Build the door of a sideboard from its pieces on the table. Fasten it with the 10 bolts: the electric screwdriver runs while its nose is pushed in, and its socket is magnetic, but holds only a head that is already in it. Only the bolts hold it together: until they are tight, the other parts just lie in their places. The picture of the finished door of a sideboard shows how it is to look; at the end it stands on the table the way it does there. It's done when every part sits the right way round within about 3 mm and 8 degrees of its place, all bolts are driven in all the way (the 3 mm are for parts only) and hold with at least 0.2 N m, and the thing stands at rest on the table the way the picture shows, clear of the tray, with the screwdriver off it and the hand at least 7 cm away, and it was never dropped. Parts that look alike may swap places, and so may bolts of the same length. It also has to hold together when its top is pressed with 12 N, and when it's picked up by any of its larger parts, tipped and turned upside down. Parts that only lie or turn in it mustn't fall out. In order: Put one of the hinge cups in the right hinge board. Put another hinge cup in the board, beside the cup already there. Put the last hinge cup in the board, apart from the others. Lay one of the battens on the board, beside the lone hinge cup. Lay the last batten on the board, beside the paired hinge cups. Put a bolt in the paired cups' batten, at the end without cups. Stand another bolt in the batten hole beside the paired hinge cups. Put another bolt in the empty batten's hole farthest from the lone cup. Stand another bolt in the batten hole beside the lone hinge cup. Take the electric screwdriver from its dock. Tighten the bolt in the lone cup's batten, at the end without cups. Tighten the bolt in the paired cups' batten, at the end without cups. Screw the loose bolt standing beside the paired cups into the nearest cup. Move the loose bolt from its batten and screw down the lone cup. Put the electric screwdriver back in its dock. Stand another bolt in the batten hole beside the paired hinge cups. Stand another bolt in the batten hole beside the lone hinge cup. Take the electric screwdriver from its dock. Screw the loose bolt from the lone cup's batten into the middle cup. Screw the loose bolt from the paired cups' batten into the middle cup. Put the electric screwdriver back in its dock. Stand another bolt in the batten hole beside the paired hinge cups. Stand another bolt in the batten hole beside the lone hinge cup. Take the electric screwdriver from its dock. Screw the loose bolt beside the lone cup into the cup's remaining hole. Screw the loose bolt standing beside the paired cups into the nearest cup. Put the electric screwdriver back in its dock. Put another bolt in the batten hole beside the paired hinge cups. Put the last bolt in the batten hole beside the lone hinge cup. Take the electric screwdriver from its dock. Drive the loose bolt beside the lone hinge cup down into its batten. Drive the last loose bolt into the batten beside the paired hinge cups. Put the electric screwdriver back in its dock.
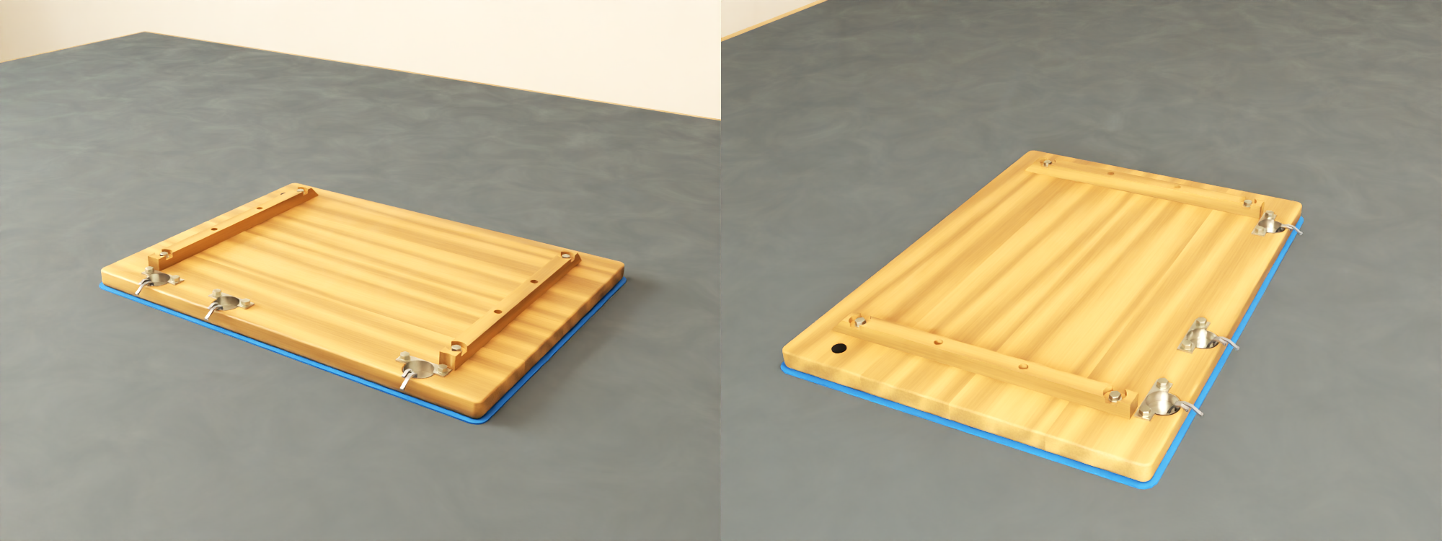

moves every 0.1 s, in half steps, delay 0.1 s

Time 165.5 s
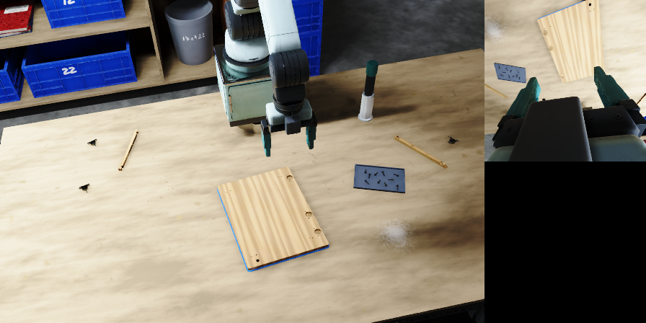C545 R514718474500600500402500482094e501620545

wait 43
R500498500
R500488500
R498478500
R481474505
R457478508
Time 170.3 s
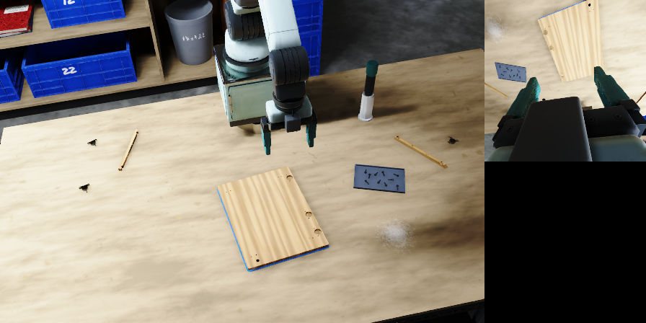C545 R514716474500600500402500482094e501620546

R430490516500502500500
R413504523500504500500
R405516522500504500500
R403524523500504500460
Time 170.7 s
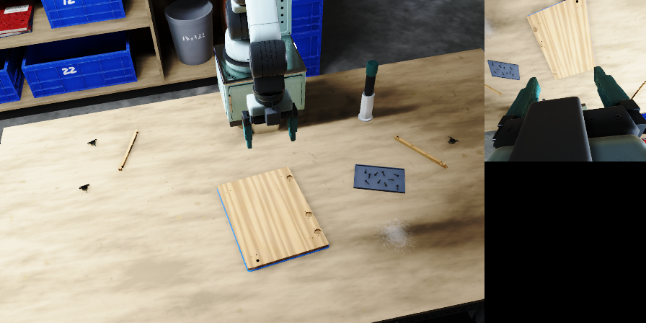C545 R501714478500600500401500483094e496617550

R401530523500504500460
R399532524500504500460
R398536522500504500500
R402536521500504502467
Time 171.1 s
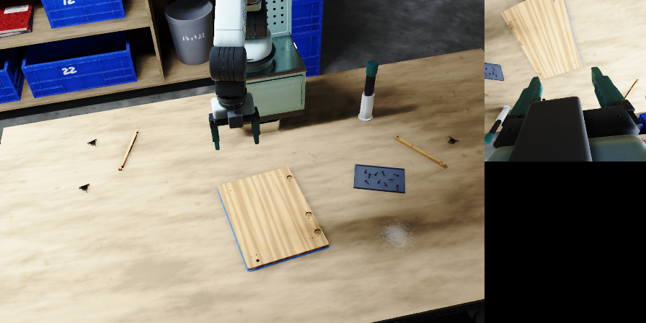C545 R480719483501600500401501486079e489616550

R403538523500504502500
R405538522500504500500
R407538524500504500500
R405538524
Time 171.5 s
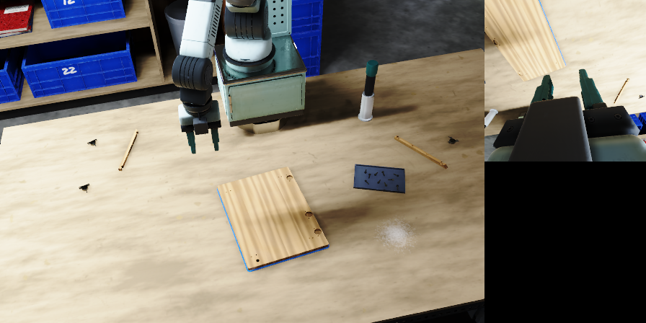C545 R460727487501600500401501488046e481618548

R403538525500504500500
R401540523
R405538522500504502500
R408536521500504502500
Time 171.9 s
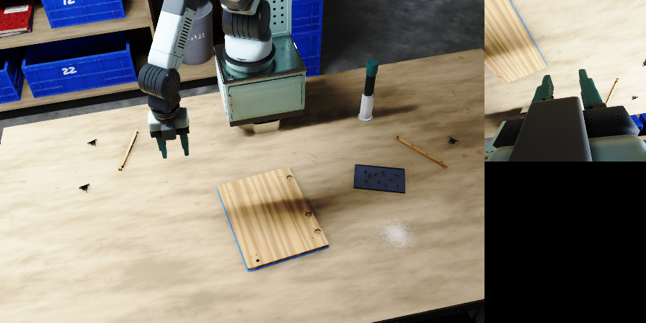C545 R440736492501600500400501491046e471623544

R407540522
R405544522500504500500
R408544521
R408544521
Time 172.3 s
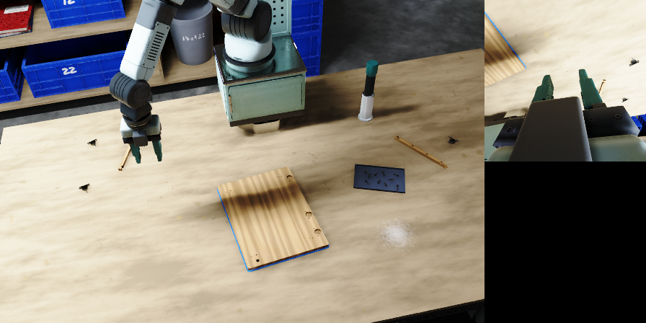C545 R420744497501600501400501493046e459629541

R407544522498504500500
R408542520
R408542520500504502500
R412542519
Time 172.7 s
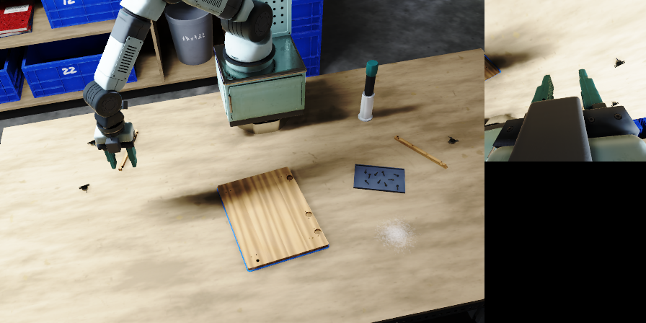C545 R400753502501600500400501496046e445638540

R410544521500504500500
R409548523
R414548520
R418550519500502502500
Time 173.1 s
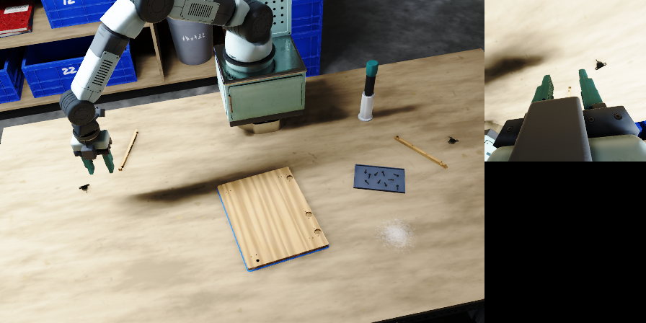C545 R381763506501600500400501498046e432651541

R430546516
R441542518
R456536512498502500500
R468530505
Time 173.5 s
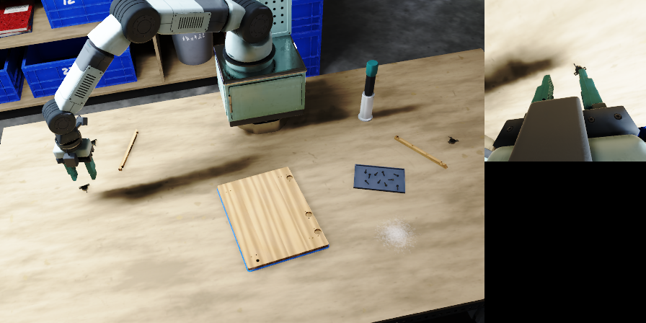C545 R366773510501600501400501499046e422665542

R480524503
R490514500
R496506501
hold
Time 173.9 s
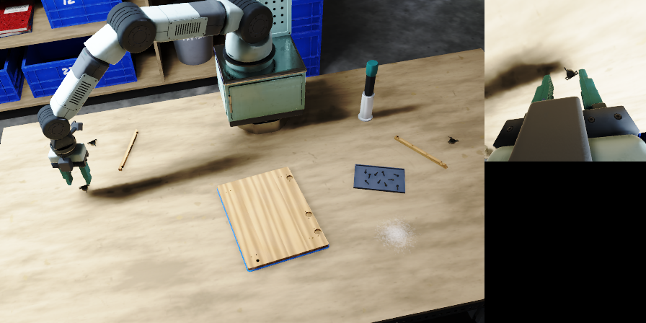C545 R362778511501600500400501500046e419671543

hold
R500500500
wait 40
R500500502500498500500
R499498504500492500500
R497504507500482500500
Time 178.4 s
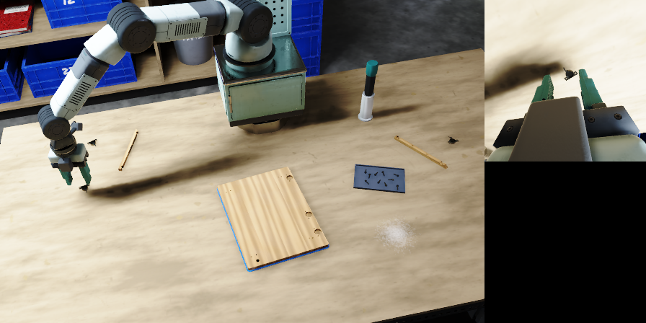C545 R362778511501600500400501499046e419671543

R496514511500472500500
R497524515500464500500
R498530517500460500500
R498532517500464500500
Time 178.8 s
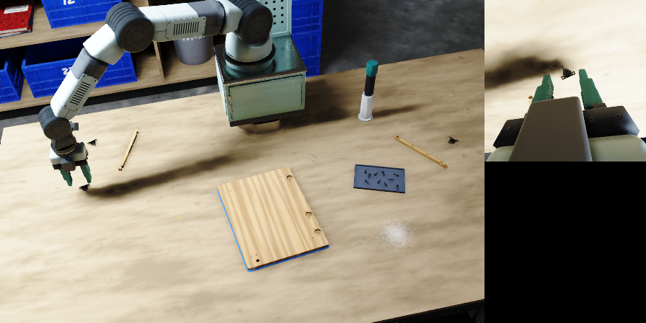C545 R361780514501600500402501481046e417672545

R497530515500470500500
R498524511500478500500
R497516507500488502500
R499508504
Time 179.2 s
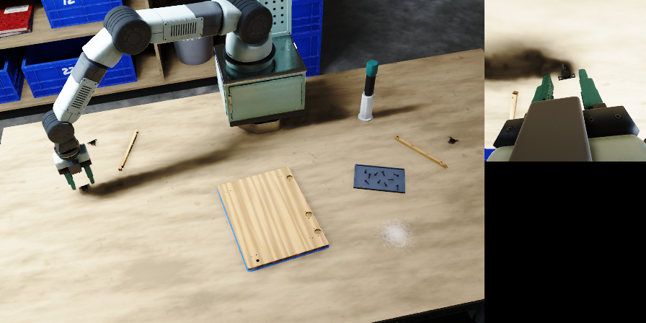C545 R361787517501600500409501459046e414676548

R500504502500500500500
hold
hold
hold
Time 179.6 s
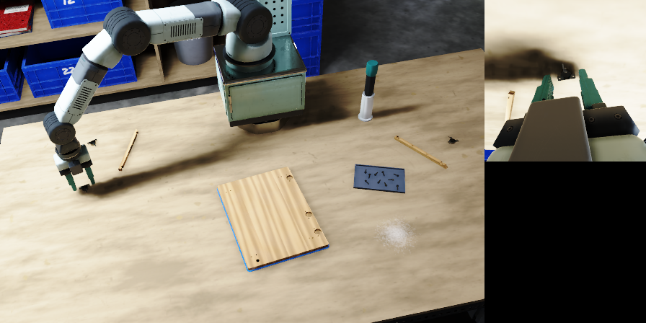C545 R360788517500600500409501458046e414676548

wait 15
R498504500
R499508502
R497514505
R497518505500498500500
R497516505
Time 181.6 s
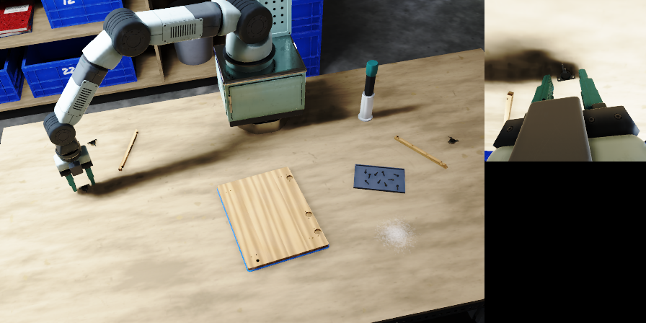C545 R360790518501600500410501457046e413678548

R499510502
R499504502
hold
R500500500500500500460
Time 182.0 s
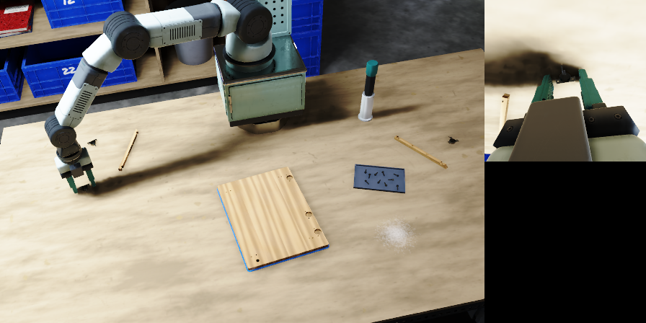C545 R360792518501600500410501457046e413679548

R500500500500500500460
R500500500500500500460
R500500500500500500464
hold
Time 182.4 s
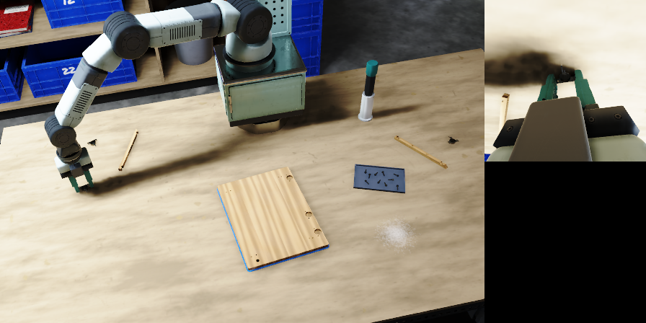C545 R360792518501600500410501457033e413679548

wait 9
R500494500
R500482500
R509470496
R525462492500498500500
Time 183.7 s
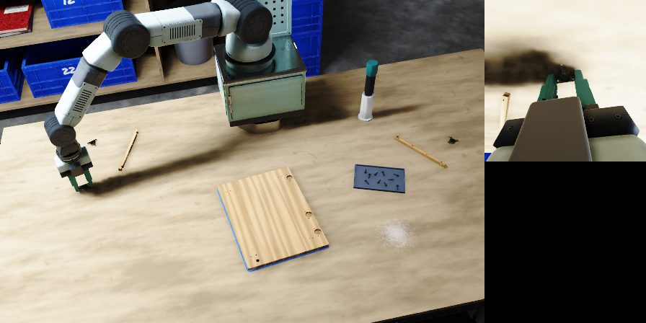C545 R360790518500600500410501457033e413678549

R550462486500490500500
R573466479500480500500
R591474475500476500500
R600476472500474500500
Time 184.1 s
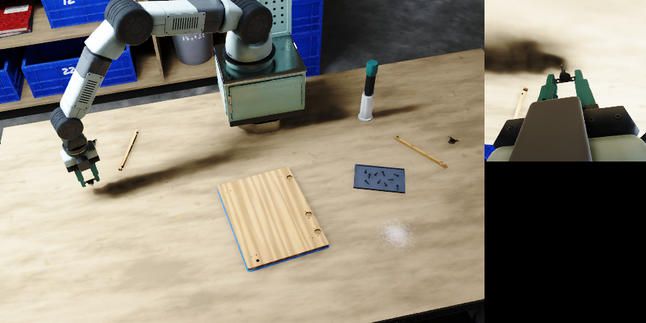C545 R369783516500600500413500451033e418667547

R600478472500474500500
R601480468500472500500
R599484468500474500500
R602486470500474502500
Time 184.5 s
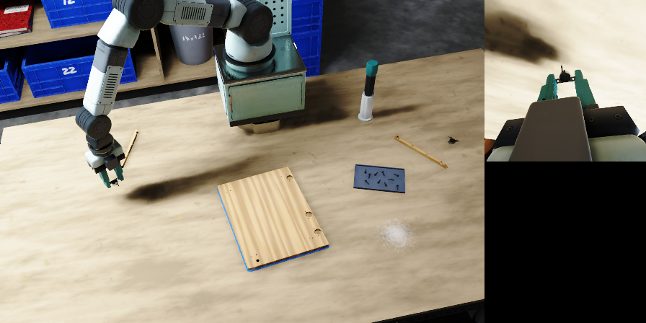C545 R390778509499600500424499435033e427655543

R602486470500474502500
R603488468500474500500
R602490470502474500500
R606492469502474500500e566478466
